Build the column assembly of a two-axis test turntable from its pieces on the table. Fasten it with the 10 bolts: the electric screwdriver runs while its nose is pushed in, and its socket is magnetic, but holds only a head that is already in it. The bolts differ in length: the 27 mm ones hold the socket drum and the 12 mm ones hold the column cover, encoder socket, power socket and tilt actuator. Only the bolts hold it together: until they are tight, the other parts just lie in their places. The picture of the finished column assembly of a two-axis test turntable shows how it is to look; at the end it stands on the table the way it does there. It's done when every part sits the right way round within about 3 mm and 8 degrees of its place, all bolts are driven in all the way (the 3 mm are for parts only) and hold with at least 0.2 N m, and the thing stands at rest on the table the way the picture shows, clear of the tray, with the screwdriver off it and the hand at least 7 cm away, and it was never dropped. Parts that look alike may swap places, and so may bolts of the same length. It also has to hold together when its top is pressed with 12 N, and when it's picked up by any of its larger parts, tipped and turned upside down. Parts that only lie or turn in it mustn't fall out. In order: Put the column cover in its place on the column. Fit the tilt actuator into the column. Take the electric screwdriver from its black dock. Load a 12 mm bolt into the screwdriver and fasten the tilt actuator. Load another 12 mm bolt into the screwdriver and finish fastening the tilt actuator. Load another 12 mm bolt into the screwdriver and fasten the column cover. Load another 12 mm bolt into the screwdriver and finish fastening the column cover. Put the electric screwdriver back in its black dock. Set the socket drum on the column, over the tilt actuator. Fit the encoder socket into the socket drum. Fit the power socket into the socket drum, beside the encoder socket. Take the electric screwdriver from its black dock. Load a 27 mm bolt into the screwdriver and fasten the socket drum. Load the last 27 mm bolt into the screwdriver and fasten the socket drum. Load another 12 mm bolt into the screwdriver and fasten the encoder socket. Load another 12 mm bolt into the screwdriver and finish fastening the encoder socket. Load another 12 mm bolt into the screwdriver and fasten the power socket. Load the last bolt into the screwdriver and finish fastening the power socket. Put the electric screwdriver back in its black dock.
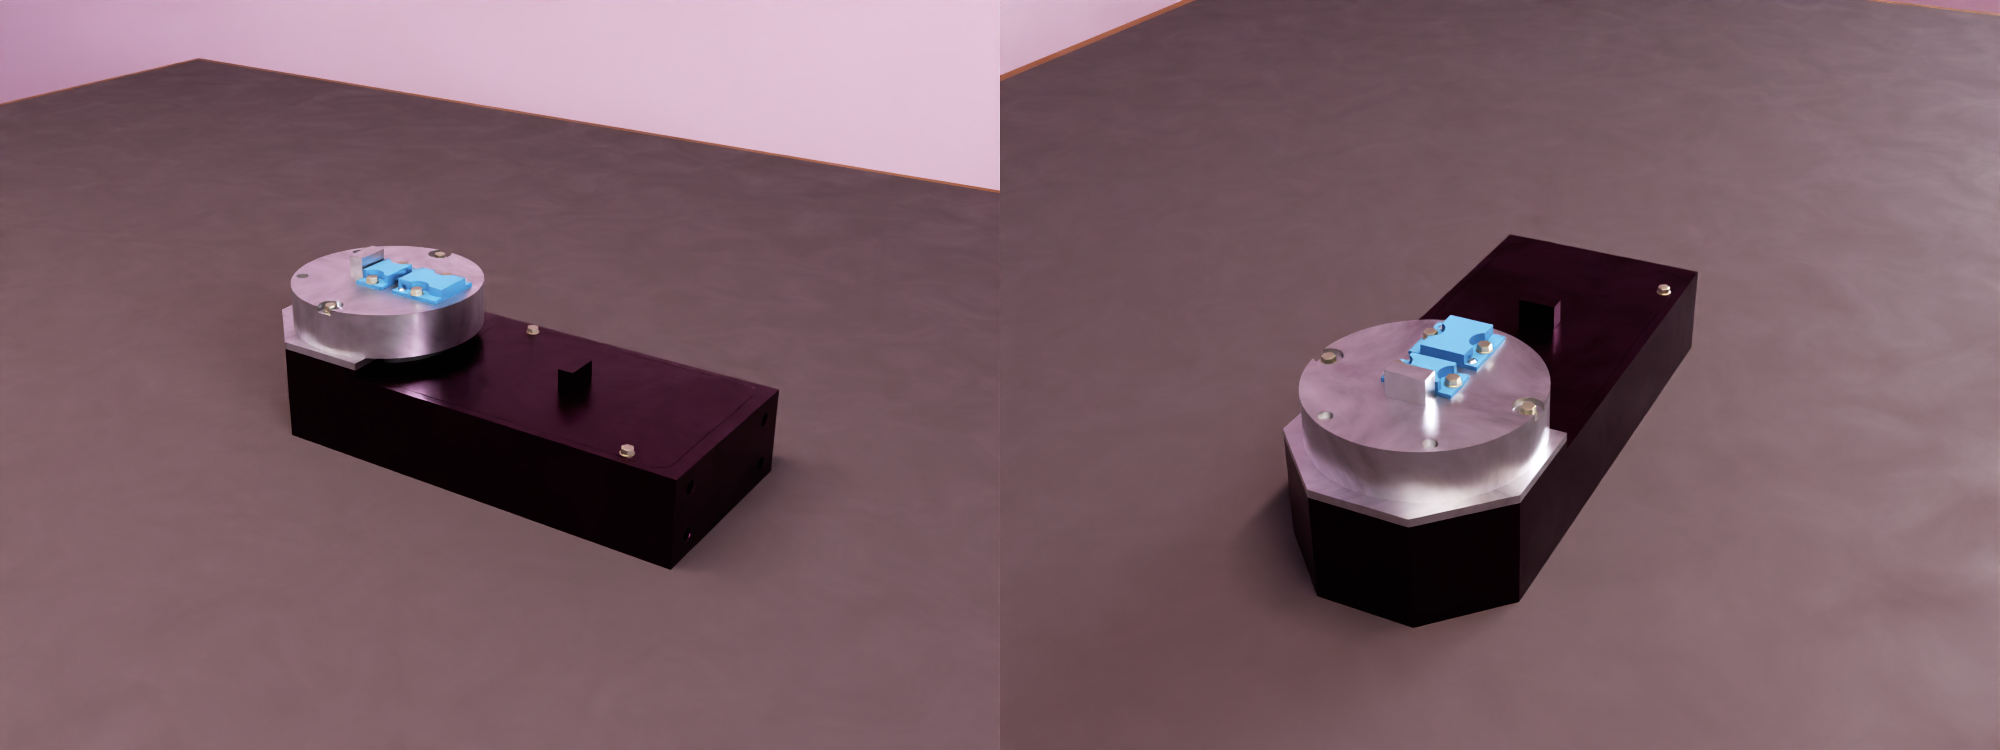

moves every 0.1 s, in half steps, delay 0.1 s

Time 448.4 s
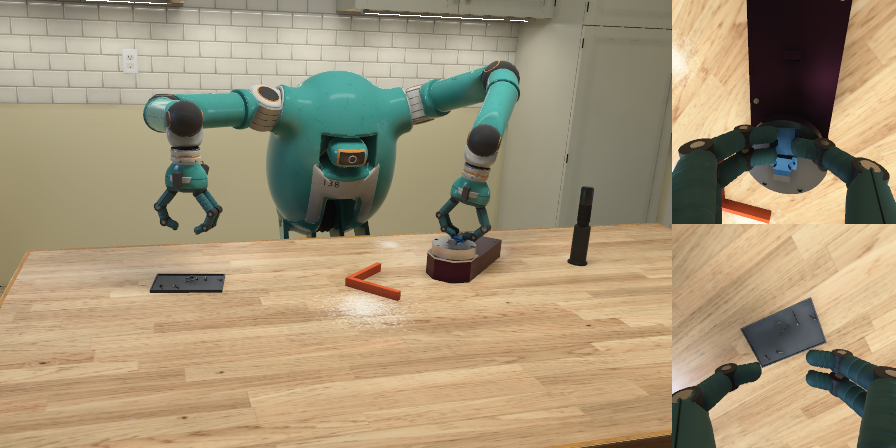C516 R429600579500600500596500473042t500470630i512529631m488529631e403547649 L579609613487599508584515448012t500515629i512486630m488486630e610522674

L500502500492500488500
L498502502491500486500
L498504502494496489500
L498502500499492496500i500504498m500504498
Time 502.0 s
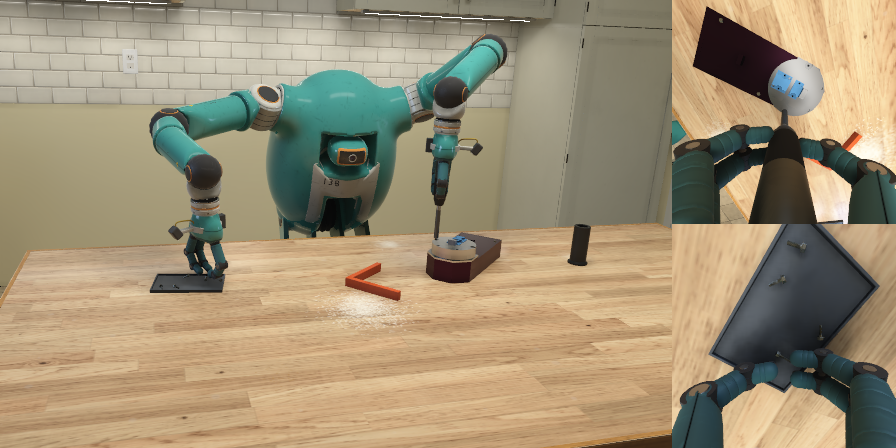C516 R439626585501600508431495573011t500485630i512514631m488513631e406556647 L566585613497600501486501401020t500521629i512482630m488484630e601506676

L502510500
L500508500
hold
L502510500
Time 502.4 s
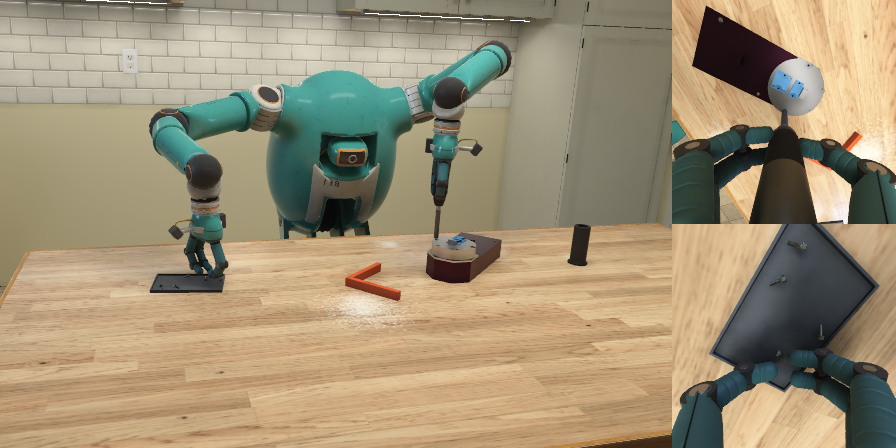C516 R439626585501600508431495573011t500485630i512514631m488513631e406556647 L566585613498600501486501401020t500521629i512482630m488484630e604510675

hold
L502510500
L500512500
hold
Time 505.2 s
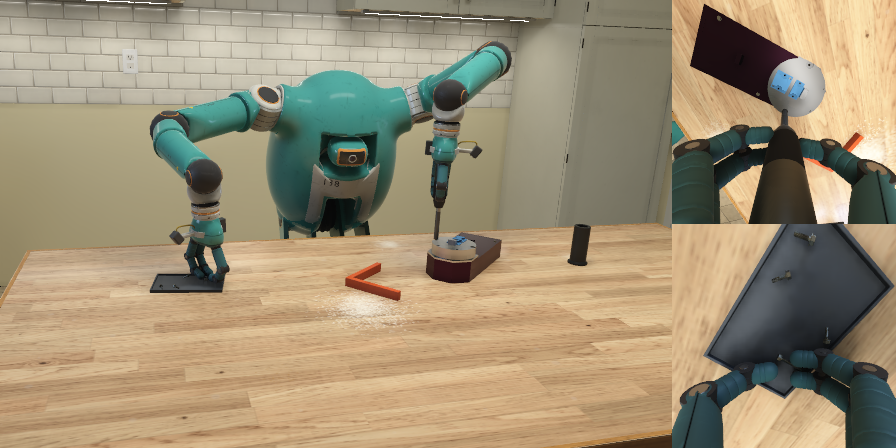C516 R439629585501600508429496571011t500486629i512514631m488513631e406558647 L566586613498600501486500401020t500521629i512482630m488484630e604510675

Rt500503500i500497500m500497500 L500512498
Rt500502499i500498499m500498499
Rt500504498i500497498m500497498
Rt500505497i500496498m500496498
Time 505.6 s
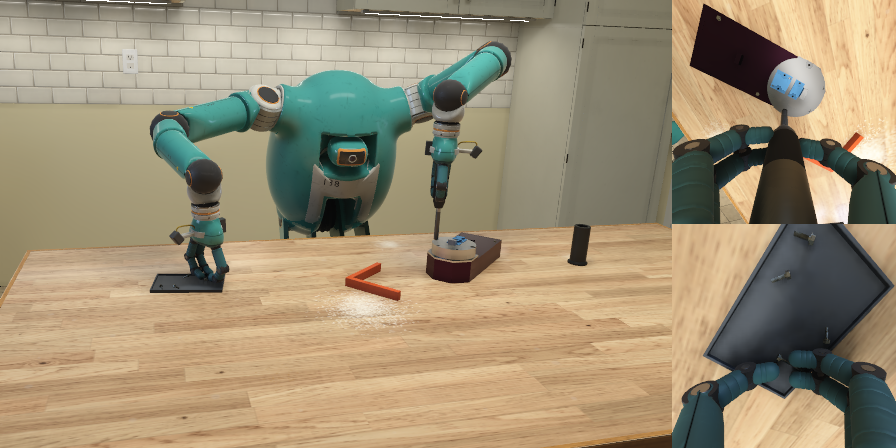C516 R439629586501600508429495571007t500487629i512512630m488512630e406558647 L566586613498600501486501401020t500521629i512482630m488484630e604510675

Rt500504498
hold
Rt500500501i500499501m500499501 L502510500
Rt500501500i500499500m500499500
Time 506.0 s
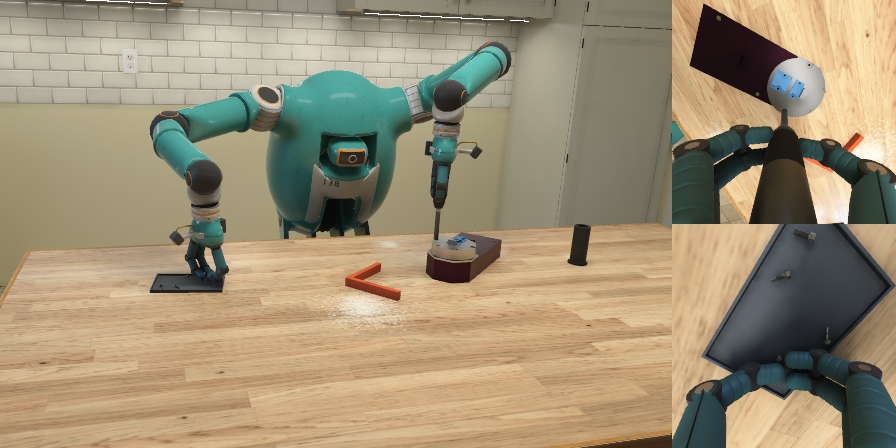C516 R439629586501600508429495571000t500492627i512509629m488508629e406558647 L566587613498600501486501401020t500521629i512482630m488484630e604510675

Rt500502500i500498500m500498500 L502512500
hold
Rt500502500i500498500m500498500
Rt500502500i500498500m500498500
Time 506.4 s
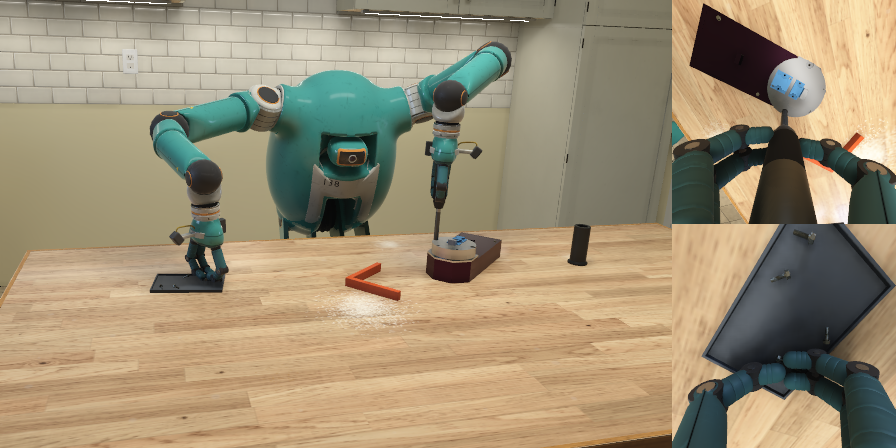C516 R439629586501600508430495571000t500493627i512507629m488507629e406558647 L566587613498600501486501401020t500521629i512482630m488484630e604510675

hold
Rt500502500i500498500m500498500
Rt500503499
Rt500502500
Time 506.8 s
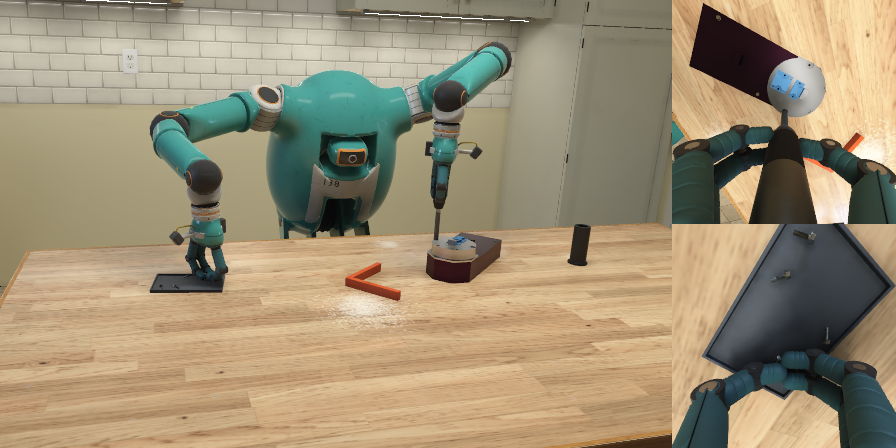C516 R439629586501600508430495571000t500494627i512506629m488505629e406558647 L566587613497600501486501401020t500521629i512482630m488484630e604510675

Rt500501500 L500512500
hold
hold
R500500498
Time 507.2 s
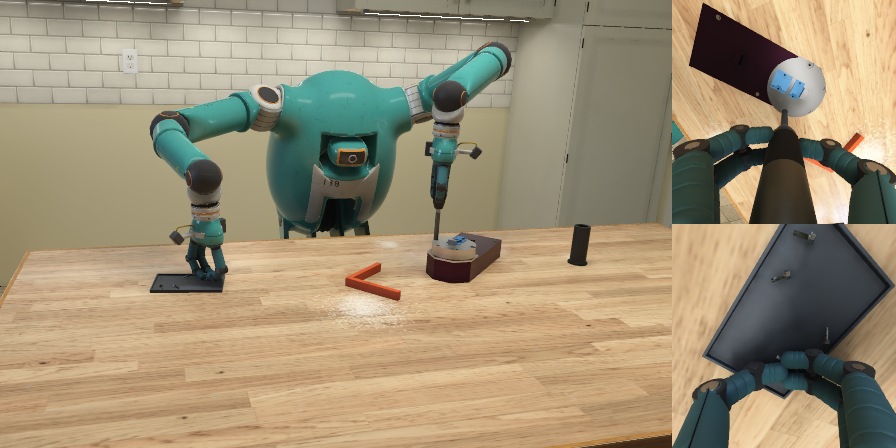C516 R439629586501600508430495571000t500495628i512505629m488505629e406558647 L566587613498600501486501401020t500521629i512482630m488484630e604510675

R500496498
R500494500
R500492500i500499500m500499500
R500490498 L502512500i500513494
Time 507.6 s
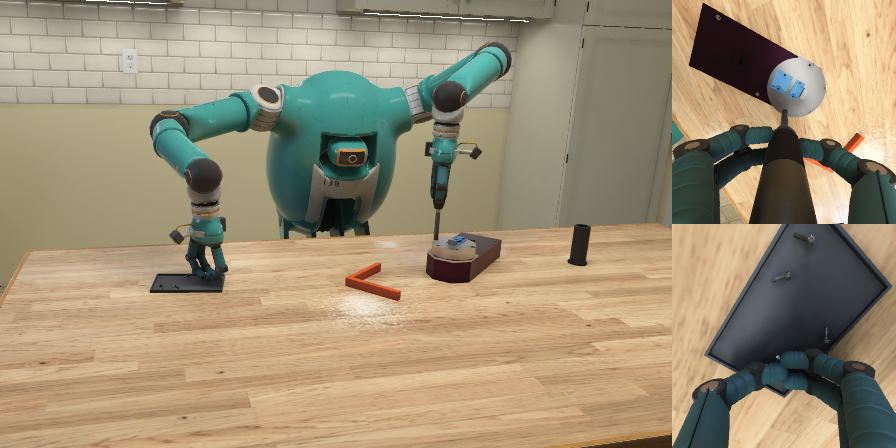C516 R439628586501600508430495571000t500495628i512505629m488505629e406557647 L566587613498600501486501401020t500521629i512482630m488484630e604510675

R502490498
R500492498
R500496498
hold
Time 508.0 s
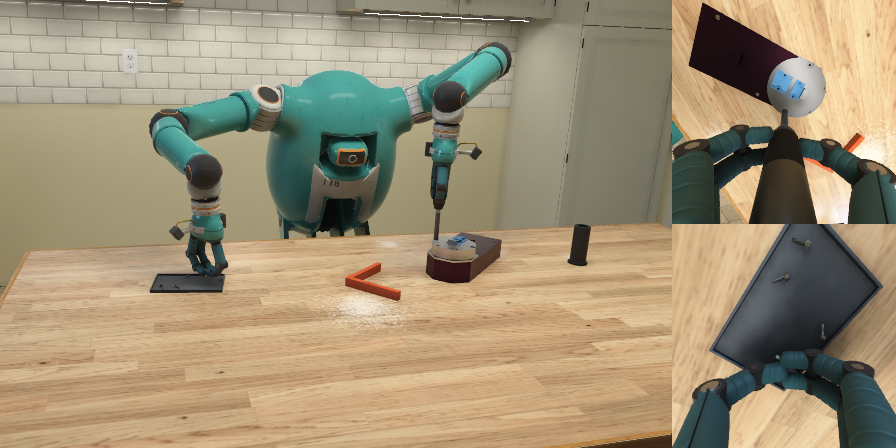C516 R439626585501600508430495571000t500495628i512505629m488505630e406557647 L566587613498600501486500401020t500521629i512482630m488484630e604511675

hold
hold
L502512500
R500500500
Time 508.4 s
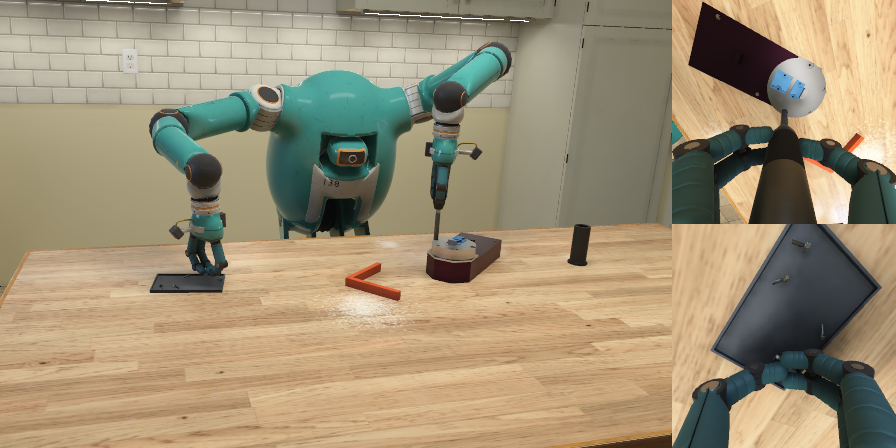C516 R439626585501600508430495571000t500495628i512505629m488505630e406557647 L566587613497600501486500401021t500521629i512482630m488484630e604511675

hold
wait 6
R500500498 L502510500
R500492498 L502506500
R504480499500498500500 L502500500
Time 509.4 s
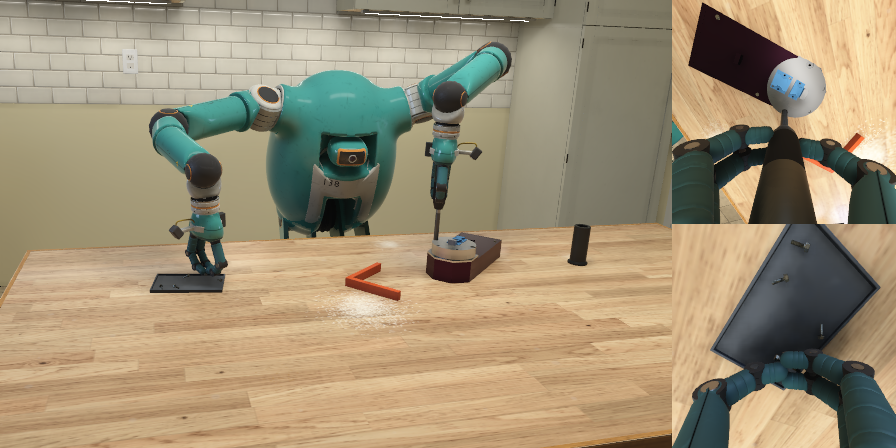C516 R439626585501600508430495571000t500495628i512505629m488505630e405556647 L566587613498600501486500401021t500521629i512482630m488484630e604511675

R514468503501492496500 L500488500
R525464505502484490500 L500476500
R549468510502472482500 L500460498500500502500t500486492i500514493
R570474517499462475500 L500448500499498506500
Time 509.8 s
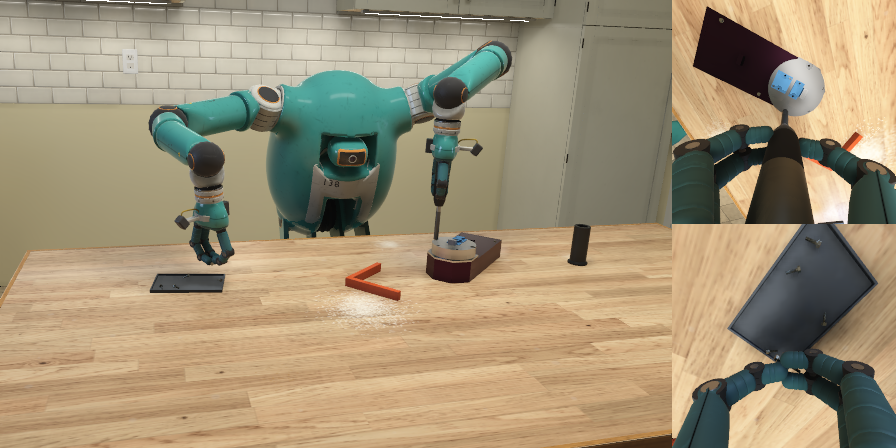C516 R443619586506599509423499564000t500495628i512505629m488505630e405554647 L566584613497600501486501401021t500520630i512482631m488483631e604510675

R584484520498454469500 L500458500497494516500
R590488521497450467500 L500468498494490529500
R594490520493448464500e511512494 L500488500493484543500
R592488520490450463500 L498502502494482556500
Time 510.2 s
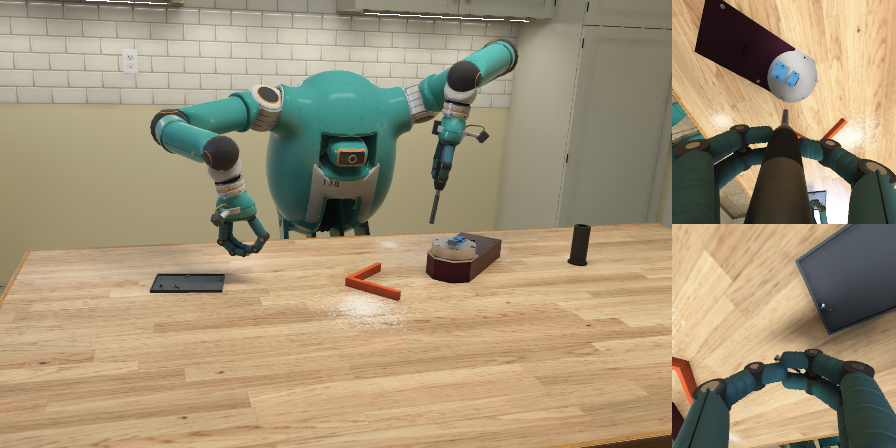C516 R463615591525596512408520533000t500495628i512505629m488505630e407556646 L565575613481598497492495400020t500520629i512482631m488483631e609508679

R592488520487452465500 L496508501493482562500
R590492519485454464500 L496512499495480562500
R590490519484456462500 L496510499497482563500t500487493
R590490519479456463500 L496514501499484563500
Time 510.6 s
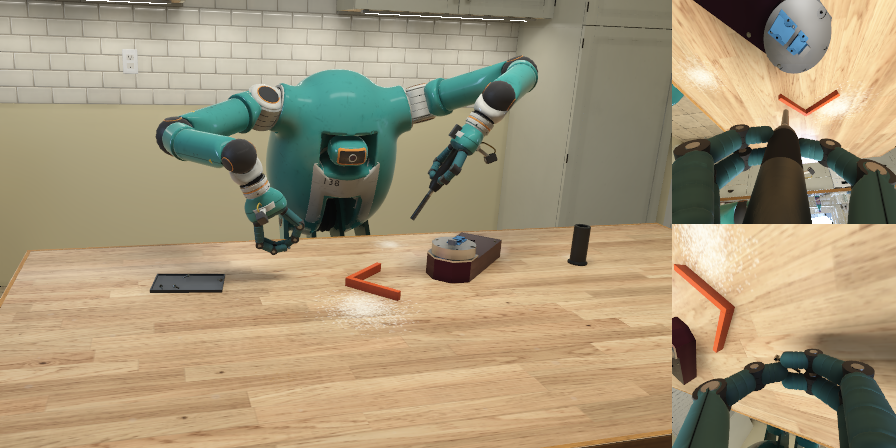C516 R483612595546588515412547495000t500495628i512505629m488505630e410561645 L563577613441579487510492401020t500520629i512482631m488483631e625519687

R590490519475458462500 L496520499500486559500e542574523
R592490520473458462500e524536495 L494528499501488553500
R591492522472460461500 L488536497502492537500
R590486519470464461500 L483534494499496522500
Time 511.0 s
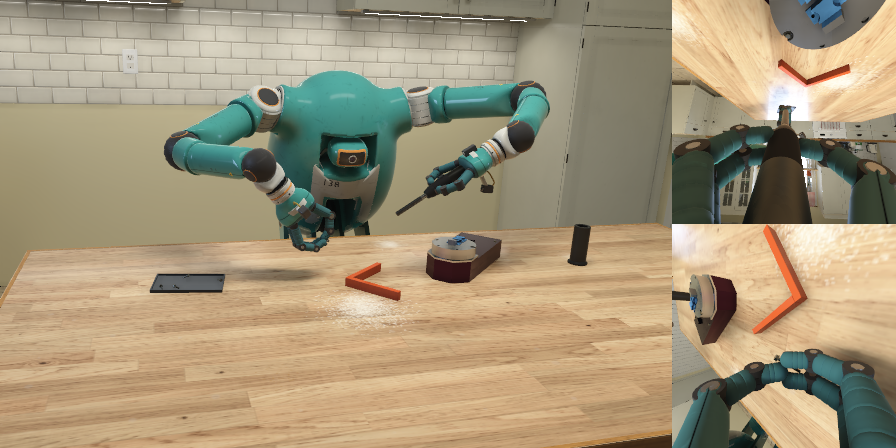C516 R504609599564575518436564459000t500495628i512505629m488505630e415569643 L561581612415549480522499402020t500520629i512482631m488484631e635535693

R587496523471468463500 L478538497
R580490517471472465500 L483518494
R558494515477480475500 L490508498
R537498510487488485500
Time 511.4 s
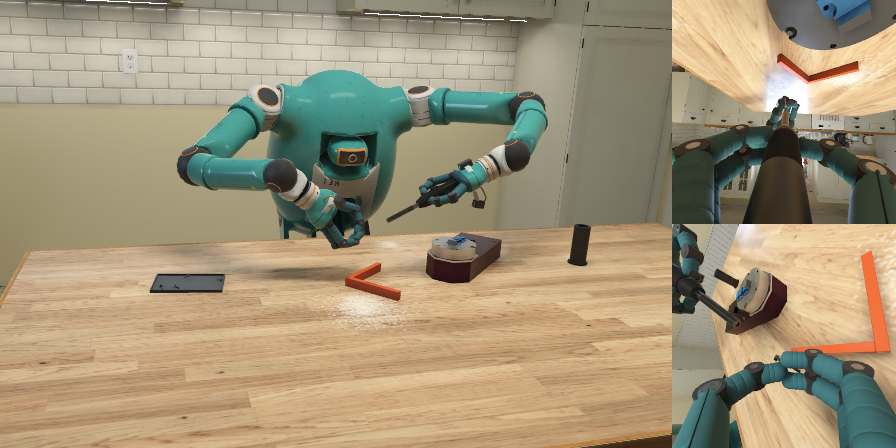C516 R523607604577560520467566432000t500495628i512505629m488505630e422578643 L557587611412543480523500403020t500520629i512482631m488484631e634542691

R518498504493494492500
hold
hold
hold
hold
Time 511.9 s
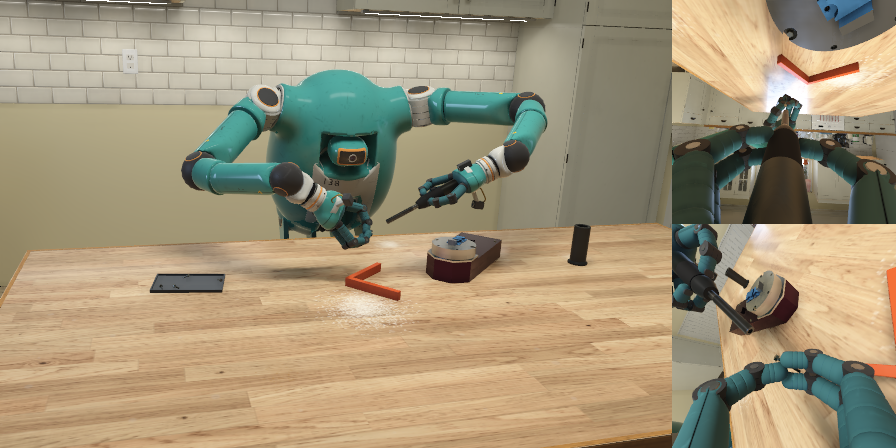C516 R526607604579557520472564428000t500495628i512505629m488505630e425581643 L557587611412544479523500403020t500520629i512482631m488484631e634542691

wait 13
Li500514492
hold
hold
hold
hold
hold
hold
hold
hold
hold
hold
Lm500512493
hold
hold
hold
hold
hold
hold
hold
hold
hold
hold
Lt500487494
L498500502
L490504500496502499500
L480510498493502496500
L472514498491502496500
L472516498491504496500
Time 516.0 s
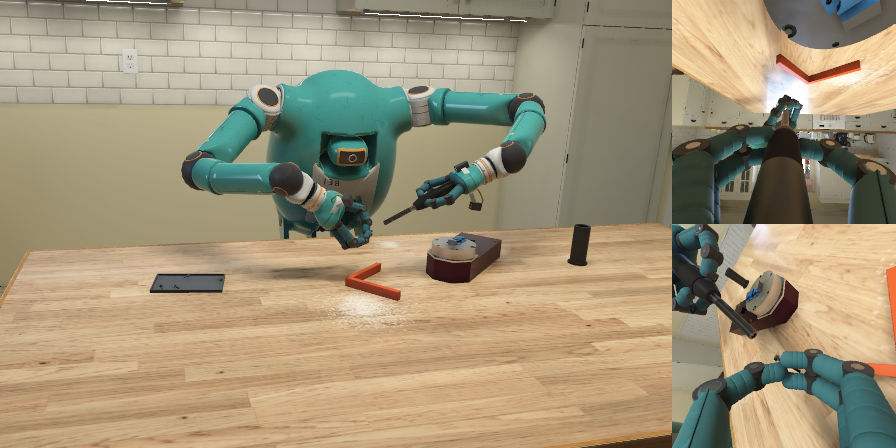C516 R526607604579557520472564428000t500495628i512505629m488505630e425581643 L555588611413544479522497402020t500520629i512482631m488484631e633543690

L480512498495502497500
L488506497
L492504498
L496504499
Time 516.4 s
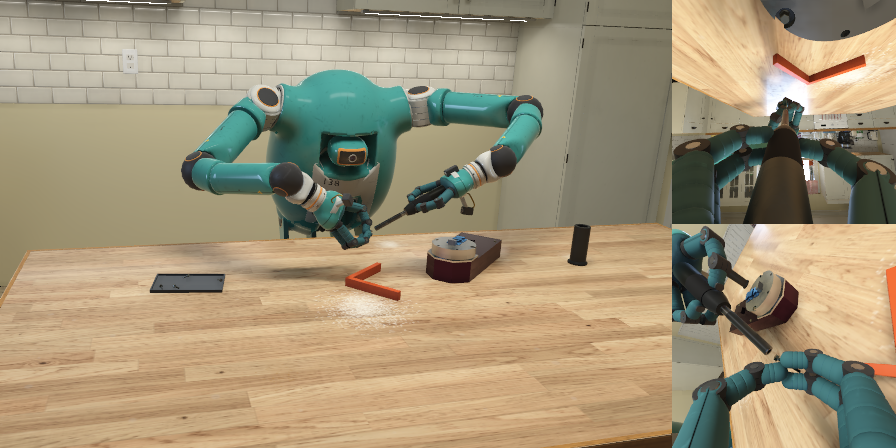C516 R526607604579557520472564428000t500495628i512505629m488505630e425581643 L550591610413545478521492402020t500520629i512482631m488484631e632544688

L498502500
L498500500
L496498499
L496494499501500496500
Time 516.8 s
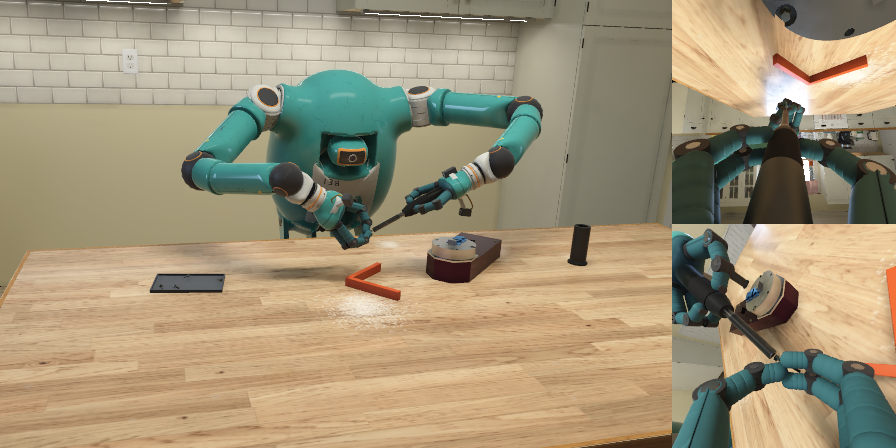C516 R526607604579557520472564428000t500495628i512505629m488505630e425581643 L550592610413545478521492402020t500520629i512482631m488484631e632544687

L494490499502500492500
L490486498503500488500
L486480497506500481500
L482476496508500473500
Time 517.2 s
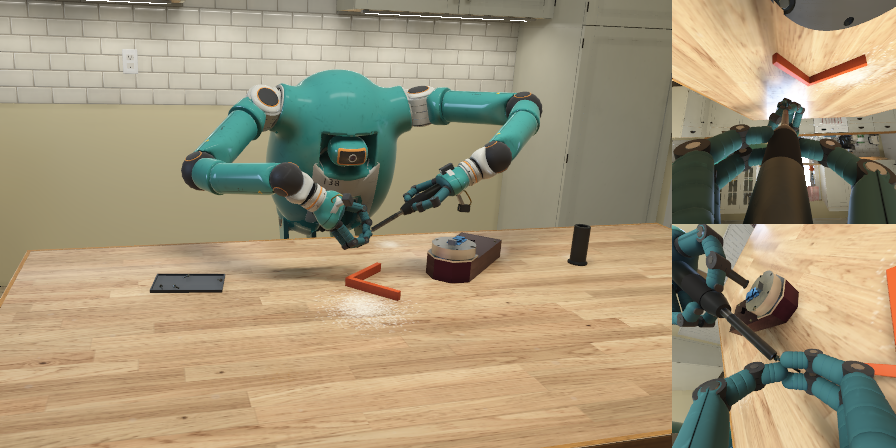C516 R526607604579557520472564428000t500495628i512505629m488505630e425581643 L548590610416549479520492402020t500520629i512482631m488484631e630541686

L478474495513496470500
L478476495515494468500
L480478496503504466500
L482482496495512466500
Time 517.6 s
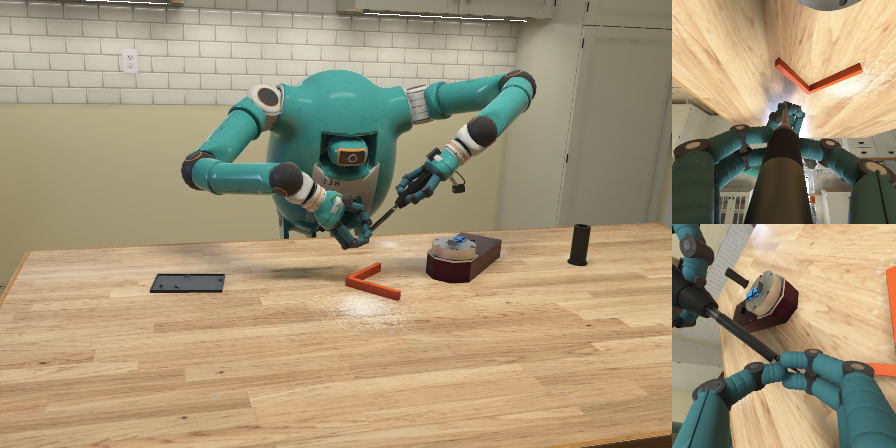C516 R526607604579557520472564428000t500495628i512505629m488505630e425581643 L544586609429568482521497402020t500520629i512482631m488484631e622526682

L484486497503502474500
L487490495514488484500
L492496498508492493500
L498498500500502498500
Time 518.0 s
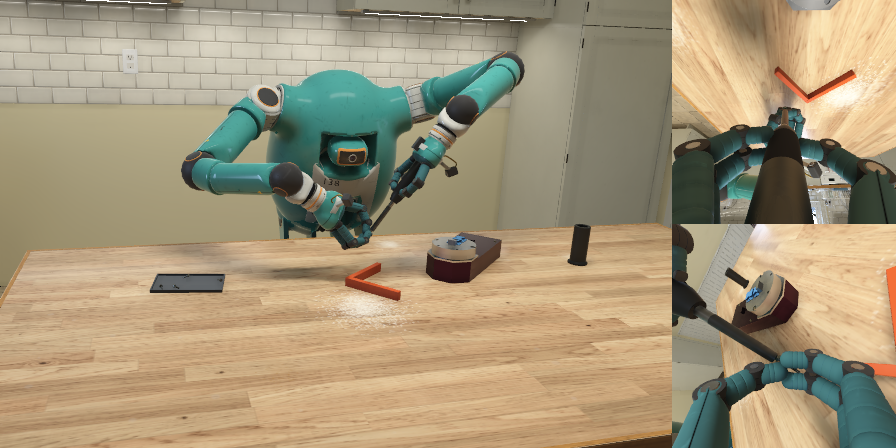C516 R526607604579557520472564428000t500495628i512505629m488505630e425581643 L541583608443581485520496402020t500520629i512482631m488484630e613516678

L504496501498504500500
Rt500501500 L504494501
L505488503
L507484504
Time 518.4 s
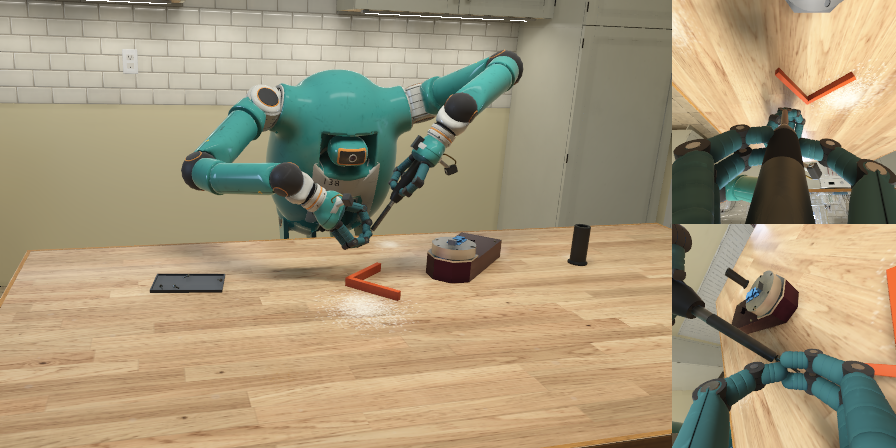C516 R526607604579557520472564428000t500495628i512505629m488505630e425581643 L541582608444581486519496402020t500520629i512482631m488484630e612515678

L513480505
L517476506
L517472506
L515476505
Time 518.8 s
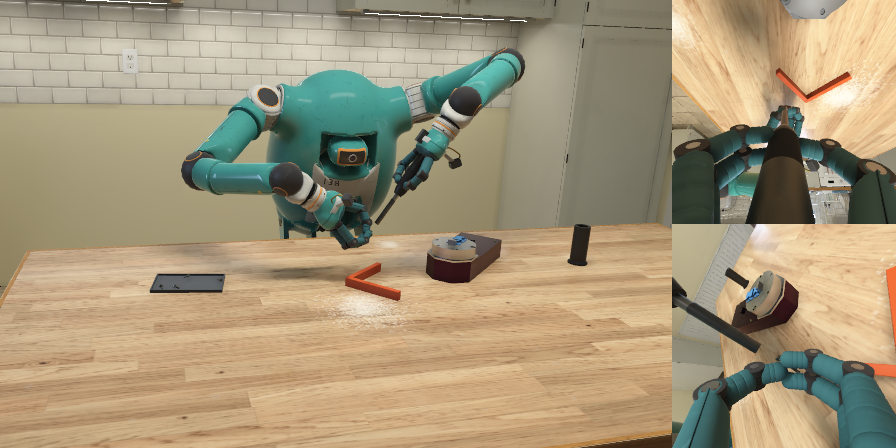C516 R526607604579557520472564428000t500495628i512505630m488505630e425581643 L544578609444581485519495402020t500520629i512482631m488484630e614514680

L509486504
hold
hold
hold
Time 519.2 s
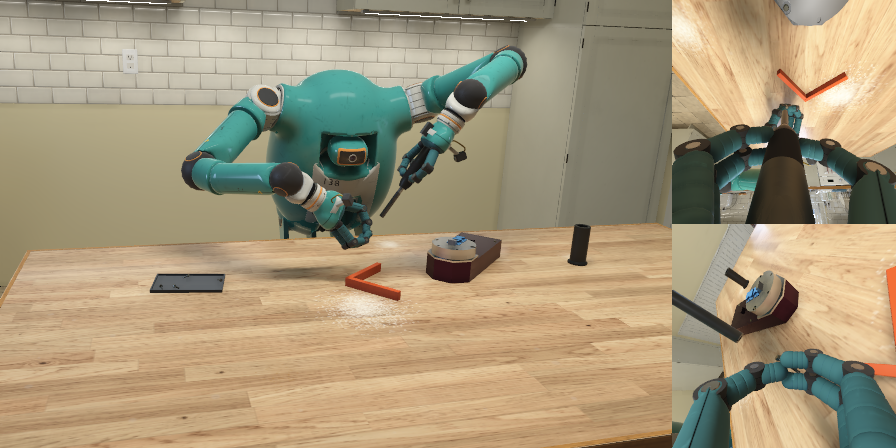C516 R526607604579557520472564428000t500495628i512505630m488505630e425581643 L546575610444581485519495402020t500520629i512482631m488484630e616512682

hold
L500498500
hold
hold
Lm500511494
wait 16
L506504501499500506500
L512514503497500516500
L523526505496498528500
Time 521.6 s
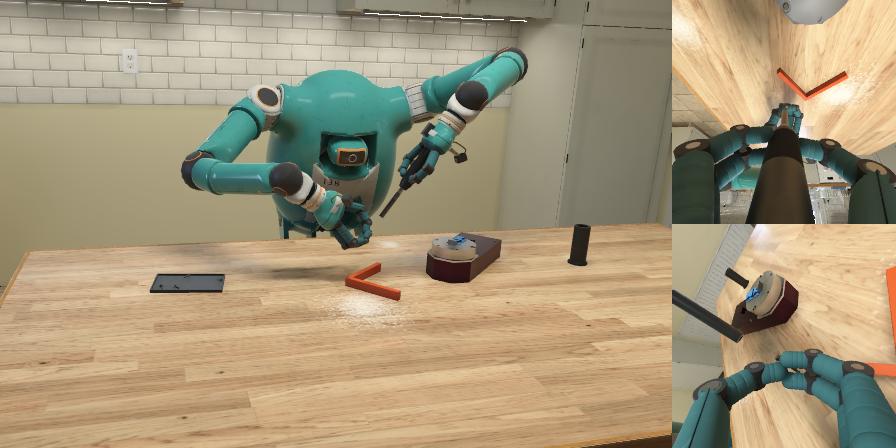C516 R526607604579557520472564428000t500495628i512505630m488505630e425581643 L547576610441579485519495402020t500520629i512482631m488484630e617513682

L533534507496496540500
L537540508494498546500
L537540508493498543500e553588532
L529530506493496533500
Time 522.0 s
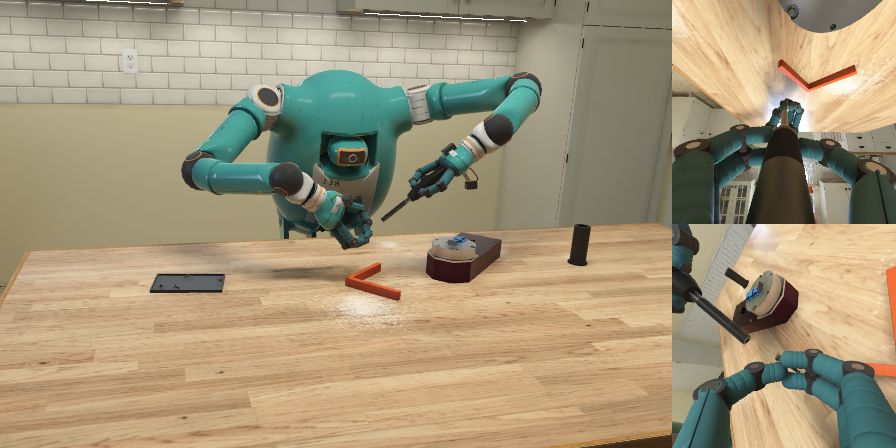C516 R526607604579557520472564428000t500495628i512505630m488505630e425581643 L553584611421558481522498402020t500520629i512482631m488484630e629529687

L520518504495498523500
L510508502499500514500
hold
L498500500500500500500
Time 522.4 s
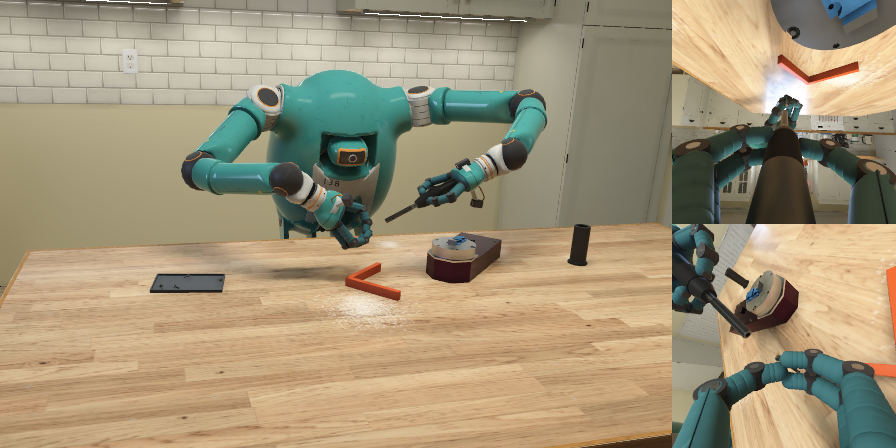C516 R526607604579557520472564428000t500495628i512505630m488505630e425581643 L557587612413544479523499403020t500520629i512483631m488484630e634540691

hold
hold
hold
hold
Lt500487493
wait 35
L496502499506496501500
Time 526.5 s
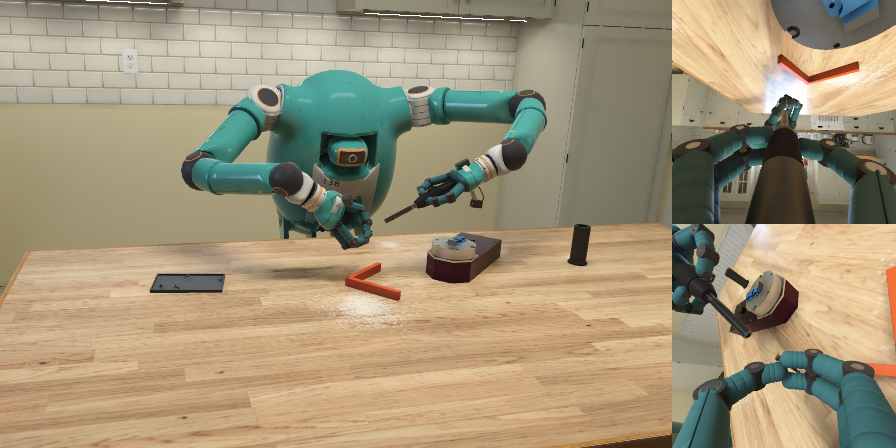C516 R526607604579557520472564428000t500495628i512505630m488505630e425581643 L557587612413544478523499403020t500520629i512483631m488484630e634540691

L490506498514492503500
L484510497522490505500
L481512494525488505500
L481512492522488505500
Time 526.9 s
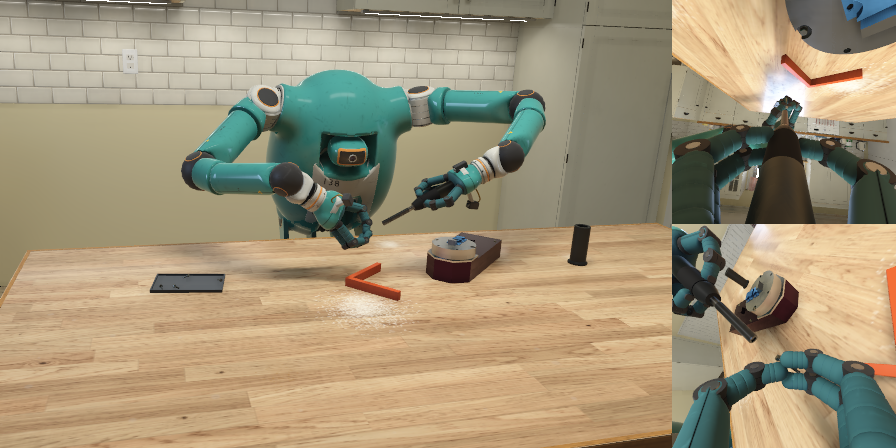C516 R526607604579557520472564428000t500495628i512505630m488505630e425581643 L555589612413545478528508404020t500520629i512483631m488484630e633540690

L483512494516490503500
L487508495510494502500
L490504498
L494502499
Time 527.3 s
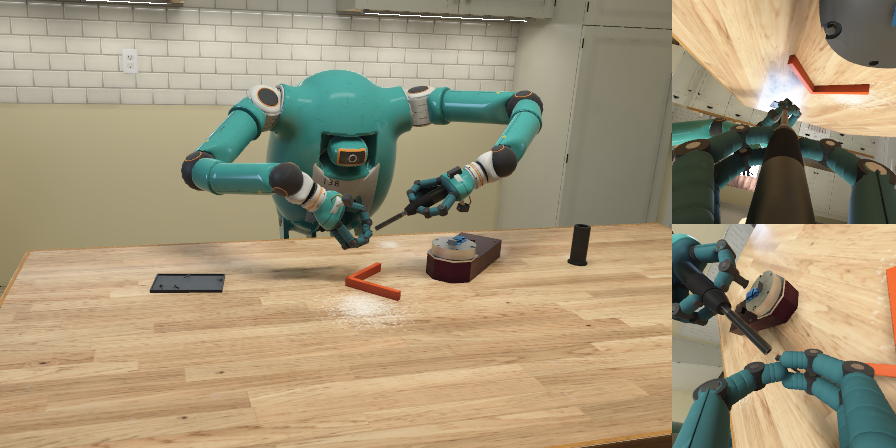C516 R526607604579557520472564428000t500495628i512505630m488505630e425581643 L551591610413545478534521409020t500520629i512483630m488484630e631541687

L496502499
L496502499
L498502500
L498500500
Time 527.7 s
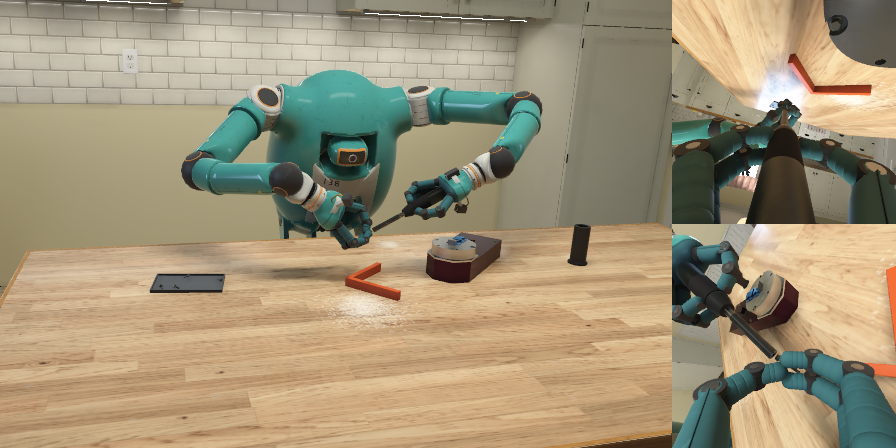C516 R526607604579557520472564428000t500495628i512505630m488505630e425581643 L550592610413545478534522409020t500520629i512483630m488484630e631541686

L496496499500500498500
L492490498501500494500
L490486498503500488500m500511495
L486480497504500480500
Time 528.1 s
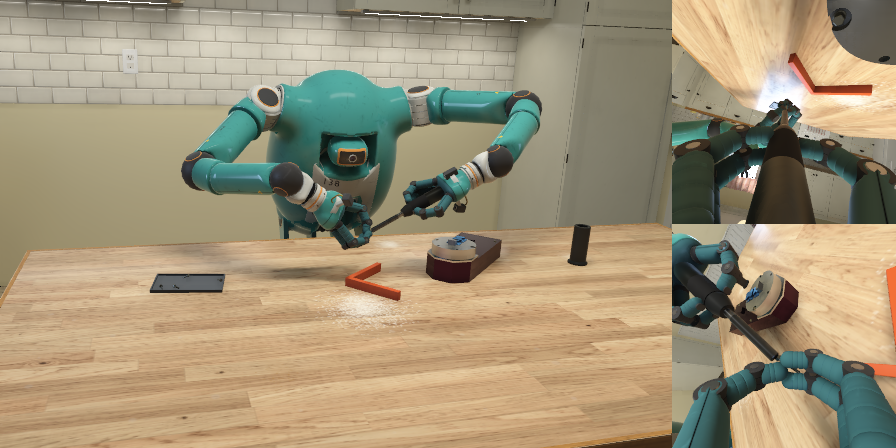C516 R526607604579557520472564428000t500495628i512505630m488505630e425581643 L549591609414546478535521409020t500520629i512483630m488484630e630540686

L484476497508498473500
L480474496513496468500
L478476495515496468500e443416478
Re496496499 L480480496505504468500
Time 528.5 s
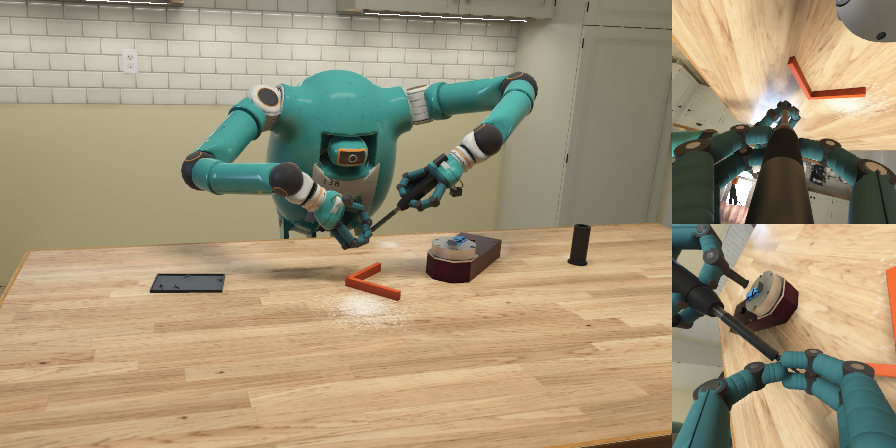C516 R526607604579557520472564428000t500495628i512505630m488505630e425581643 L546587609425563480540520411020t500520629i512483630m488484630e624526682

L482482496497512467500
R500496500 L485482495502502474500
L486494497512490482500
L492496498
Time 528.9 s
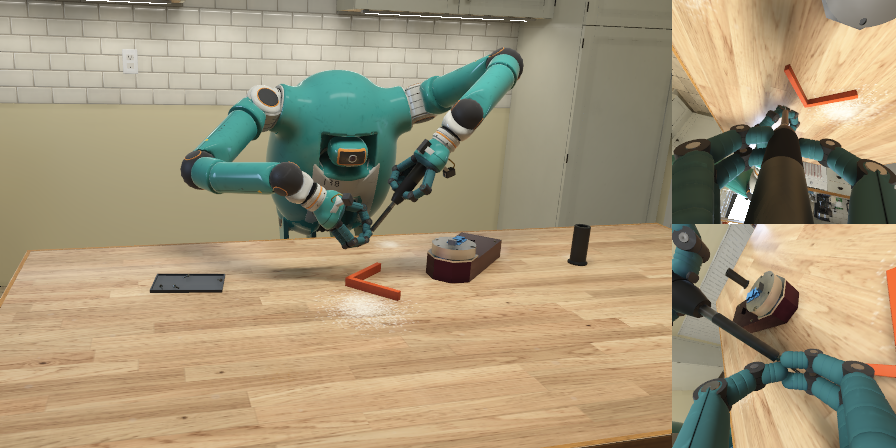C516 R526607605580557520472564428000t500495628i512505630m488505630e425580643 L542583608440579484542513410020t500520629i512483630m488484630e612513679

L498498500501500496500
L502498500
L502494500498502500500
L506490501
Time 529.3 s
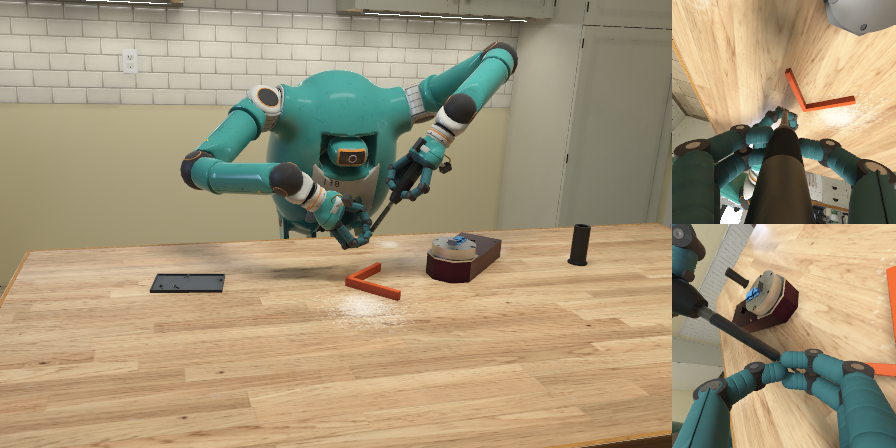C516 R526607605579557520472564428000t500495629i512505630m488505630e424581643 L541583608444582485545514412020t500520629i512483630m488484630e608510678

L508484502
L511478504
L515476505
L517474506
